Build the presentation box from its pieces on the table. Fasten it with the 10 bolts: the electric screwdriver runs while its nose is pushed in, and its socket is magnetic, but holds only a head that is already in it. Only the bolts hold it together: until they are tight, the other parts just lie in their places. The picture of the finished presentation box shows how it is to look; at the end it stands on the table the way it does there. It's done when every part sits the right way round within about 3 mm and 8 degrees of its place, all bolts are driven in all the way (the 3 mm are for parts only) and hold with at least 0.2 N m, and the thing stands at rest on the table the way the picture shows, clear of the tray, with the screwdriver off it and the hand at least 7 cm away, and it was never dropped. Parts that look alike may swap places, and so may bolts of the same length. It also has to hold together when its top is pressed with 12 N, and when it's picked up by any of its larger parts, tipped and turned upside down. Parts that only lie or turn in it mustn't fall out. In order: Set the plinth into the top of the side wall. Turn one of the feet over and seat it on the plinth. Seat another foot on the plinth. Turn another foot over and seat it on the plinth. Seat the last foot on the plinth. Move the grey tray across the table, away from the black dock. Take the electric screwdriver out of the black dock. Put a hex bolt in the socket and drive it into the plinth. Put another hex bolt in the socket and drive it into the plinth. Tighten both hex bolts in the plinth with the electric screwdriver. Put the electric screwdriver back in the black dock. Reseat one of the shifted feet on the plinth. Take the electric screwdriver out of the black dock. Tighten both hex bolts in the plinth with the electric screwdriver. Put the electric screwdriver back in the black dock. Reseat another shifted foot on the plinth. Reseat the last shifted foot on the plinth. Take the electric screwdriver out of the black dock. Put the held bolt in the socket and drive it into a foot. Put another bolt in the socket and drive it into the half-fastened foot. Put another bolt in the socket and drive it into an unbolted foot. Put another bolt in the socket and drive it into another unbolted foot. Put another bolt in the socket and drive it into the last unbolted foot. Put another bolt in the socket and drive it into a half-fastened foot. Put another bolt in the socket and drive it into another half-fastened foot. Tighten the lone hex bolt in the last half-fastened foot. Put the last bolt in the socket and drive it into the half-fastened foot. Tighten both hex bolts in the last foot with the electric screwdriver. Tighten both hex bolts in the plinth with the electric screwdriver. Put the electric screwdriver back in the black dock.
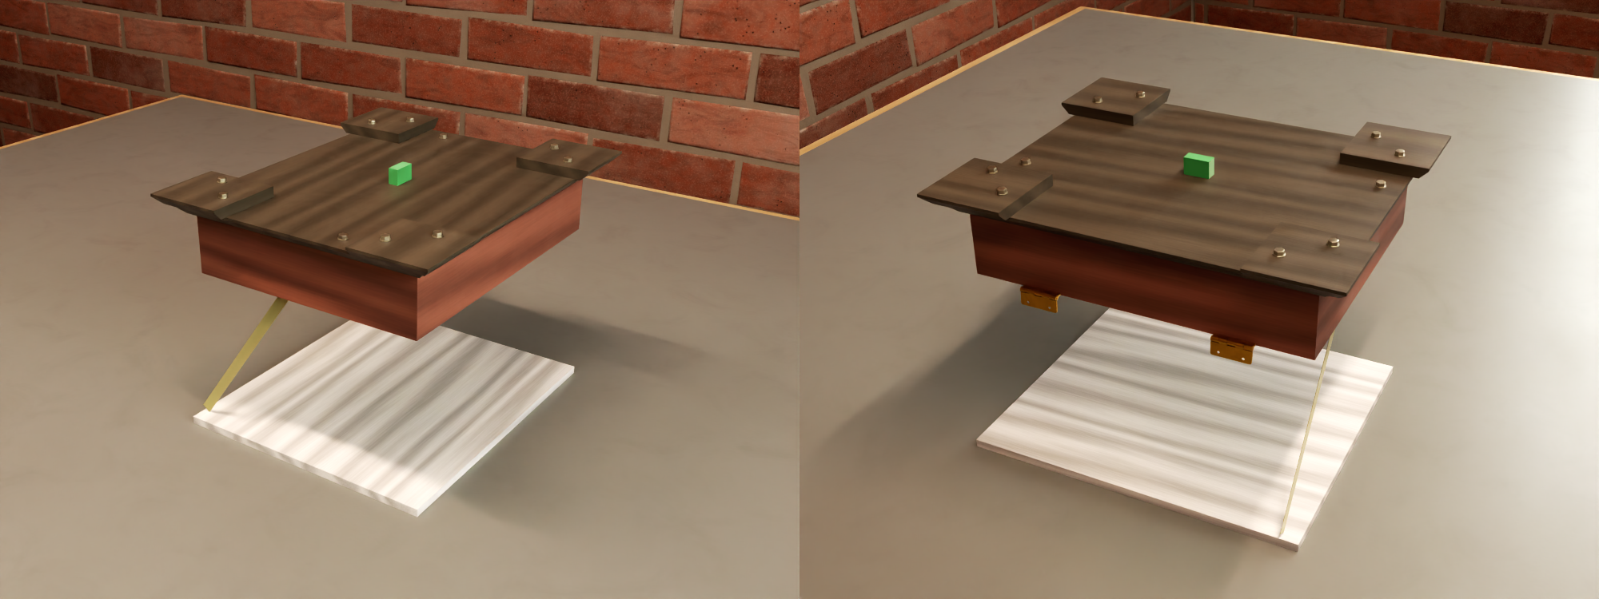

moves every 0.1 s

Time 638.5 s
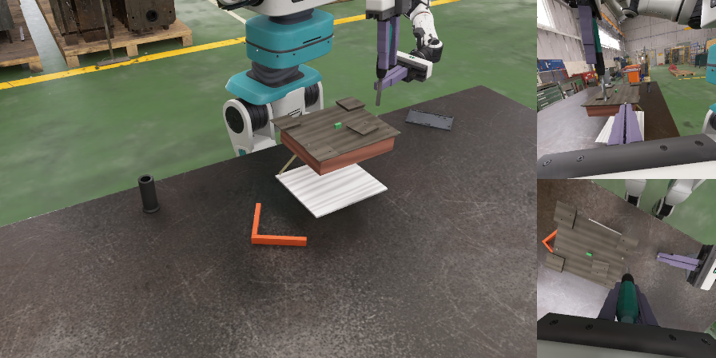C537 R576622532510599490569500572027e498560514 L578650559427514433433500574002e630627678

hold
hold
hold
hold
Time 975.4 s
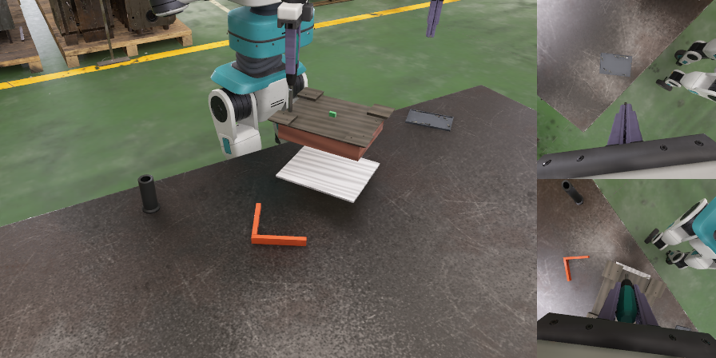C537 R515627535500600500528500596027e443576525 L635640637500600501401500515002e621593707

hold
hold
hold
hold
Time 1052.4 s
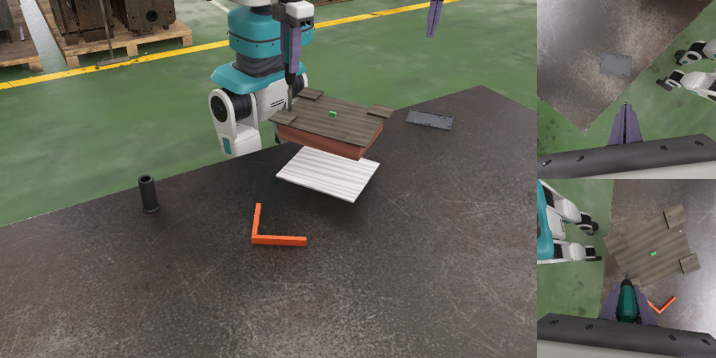C537 R514626534500600500553500415027e439566527 L635640637500600501401500515002e621593707

R500502499500472500500
R500502498500472500500
R501502498500473501500
R501502499500473501500
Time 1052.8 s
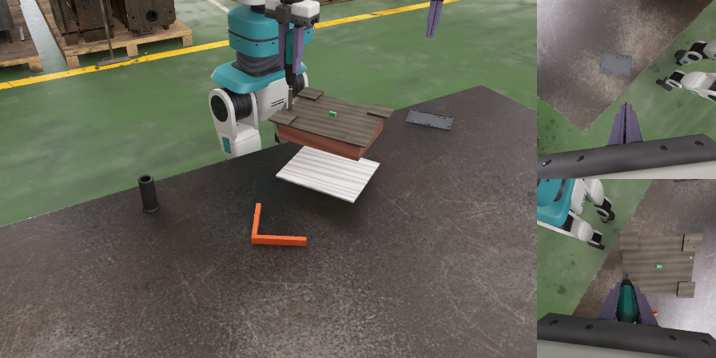C537 R515626534500600501583500444027e440567527 L635640637500600501401500515002e621593707

R501502500499473500500e502500500
R501502500499473500500
R501502499500476500500
R501503499500481500500
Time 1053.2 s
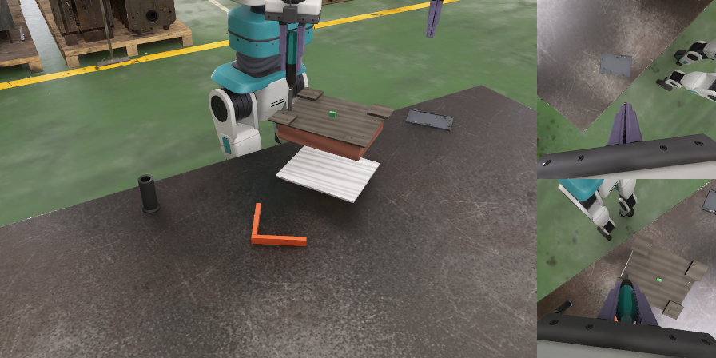C537 R515626534500600500598500481027e441568527 L635640637500600501401500515002e621593707

R501503499500490500500
hold
hold
R500502500
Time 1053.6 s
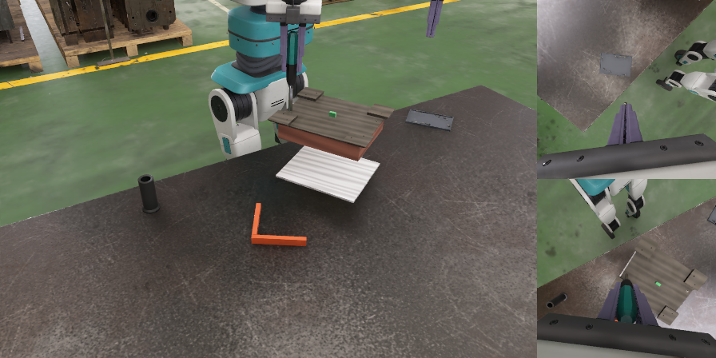C537 R515626534499600501599501490027e441568526 L635640637500600501401500515002e621593707

hold
R500501500
R500500499
R500499499
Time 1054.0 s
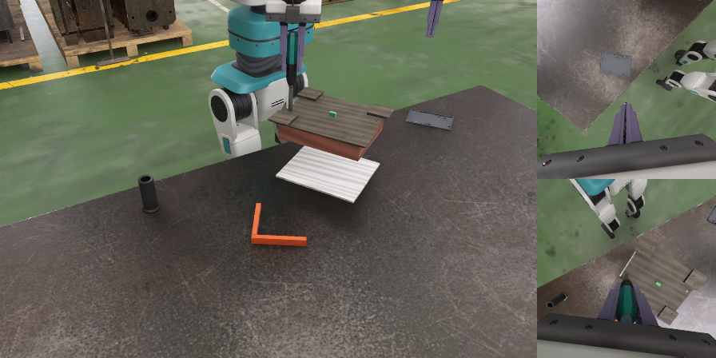C537 R515626534499600501599501490027e441568526 L635640637500600501401500515002e621593707

R500498499
hold
R500498500
R499499500
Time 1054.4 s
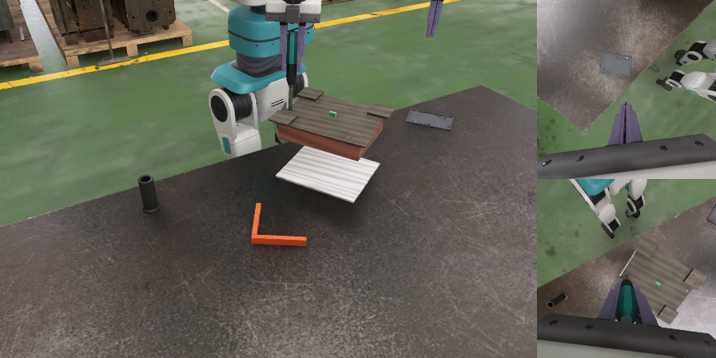C537 R515626534500600500599500489027e441568526 L635640637500600501401500515002e621593707

hold
R500499500500499500500
hold
hold
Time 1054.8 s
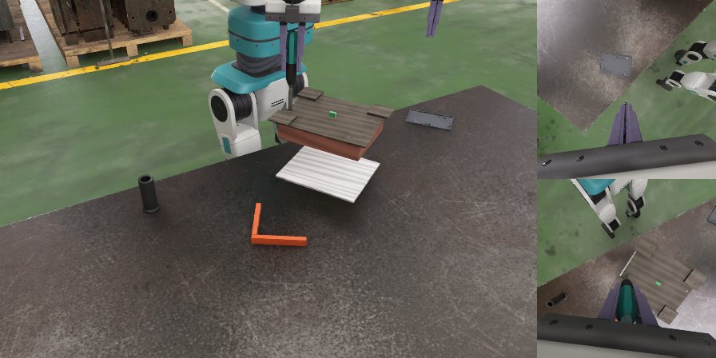C537 R515626534500600500600500490027e441568527 L635640637500600501401500515002e621593707

hold
R500500500
R500501500500501500500
R500502500500509500500
R499502500500519500500
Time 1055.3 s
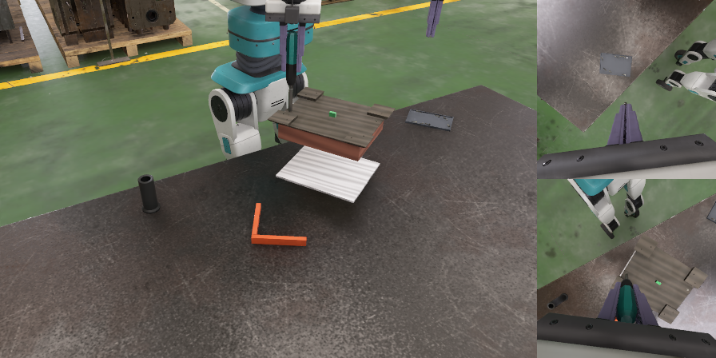C537 R515626534500600500599501484027e441568526 L635640637500600501401500515002e621593707

R499502500500525500500e497497502
R499502501500527500500
R498502501500528500500
R498502501500528500500
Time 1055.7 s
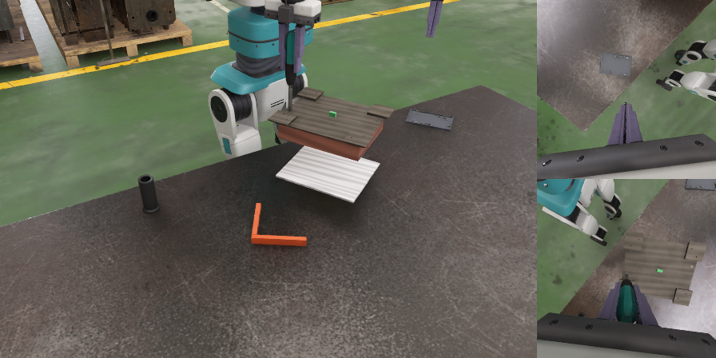C537 R514626534500600500585500447027e440567527 L635640637500600501401500515002e621594707

R498502501500528500500
R498502501500527500500
R499502501500527500500e498496501
R499502501500528500500
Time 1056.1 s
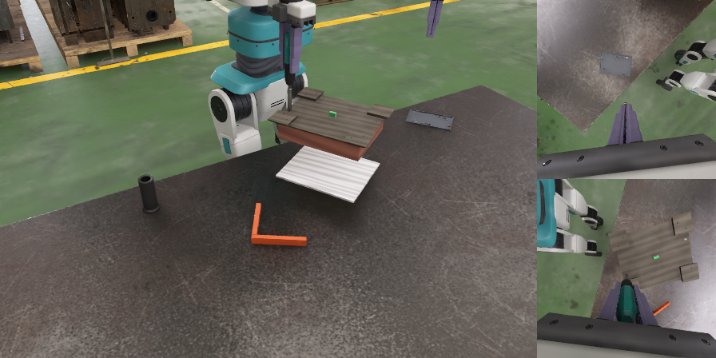C537 R514626534500600500556500417027e439566528 L635640637500600501401500515002e621593707

R500502501500528500500
R500502501501527500500
R499502501501524500500
R499502501500521500500
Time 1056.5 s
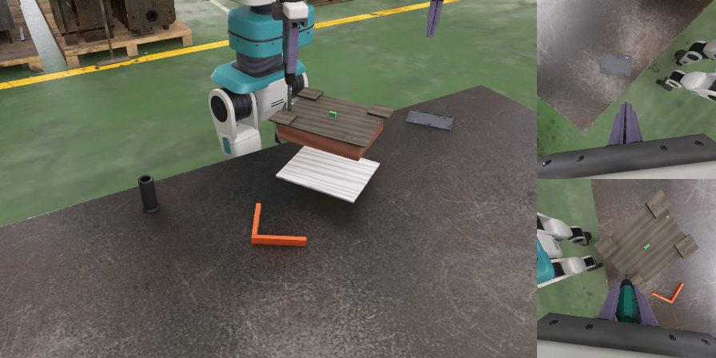C537 R513626534500600500519500402027e439565528 L635640637500600501401500515002e621593707

R499502501500514500500
hold
hold
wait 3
R499500500
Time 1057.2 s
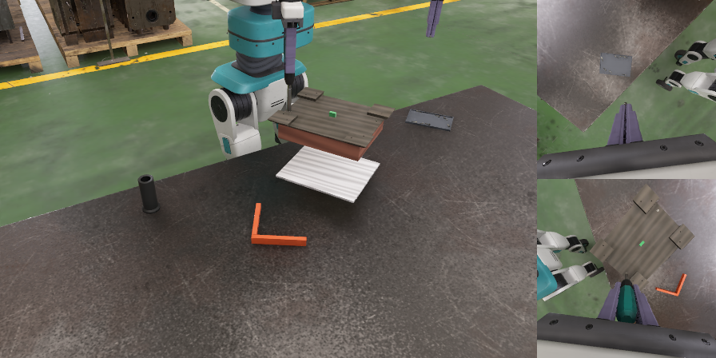C537 R513626535500600500507500400027e439565528 L635640637500600501401500515002e621593707

R500498500
R500497500
R501496500
R501497499
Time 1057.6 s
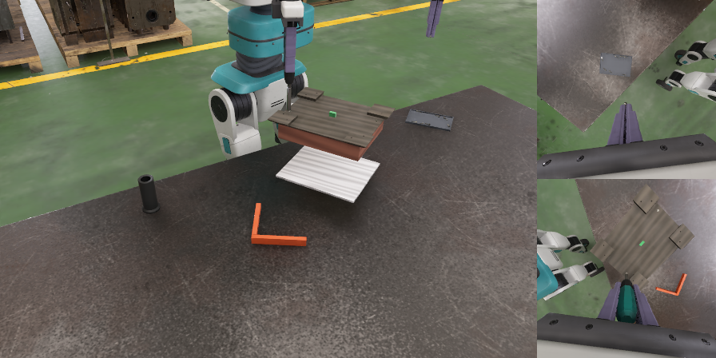C537 R513625535500600500507500400027e439565528 L635640637500600501401500515002e621593707

R501498499
hold
hold
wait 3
R500501500
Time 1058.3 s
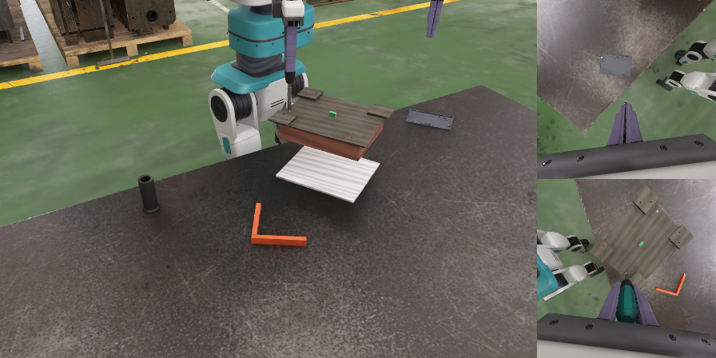C537 R514625534500600500507500400027e439565528 L635640637500600501401500515002e621593707

R501503500e500498501
R501504500500495500500
R500502500500484500500
R499503500500476500500
